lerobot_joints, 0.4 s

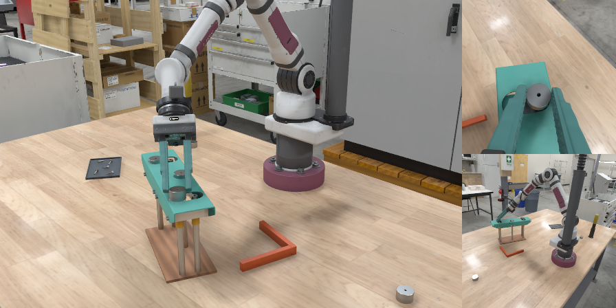R joints -2 30 102 57 42 66, 510 156 198, 42 57 -71, 80 -60 0, 30. Camera 1021 874 600, -62 -69 -36, -74 67 -2
{"j1.pos": -2.5, "j2.pos": 30.2, "j3.pos": 101.6, "j4.pos": 57.2, "j5.pos": 41.8, "j6.pos": 65.6, "grip.pos": 38}

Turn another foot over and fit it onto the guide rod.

{"j1.pos": -2.3, "j2.pos": 30.4, "j3.pos": 102.1, "j4.pos": 58.0, "j5.pos": 41.7, "j6.pos": 64.4, "grip.pos": 0}
